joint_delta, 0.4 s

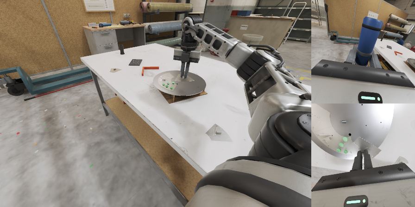R joints 83 69 -64 68 -100 107 61, 448 -526 134, 0 0 -100, -90 -44 0, 7. L joints 117 77 -119 133 -5 -36 -80, 507 213 267, 94 -34 -1, -34 -94 1, 34. Torso joints 272. Base. Head -40 38. Camera 106 -55 397, 60 -51 -62, -64 -77 0

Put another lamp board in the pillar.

R447511490516508444503493 L501500500500501500499466 B500500500
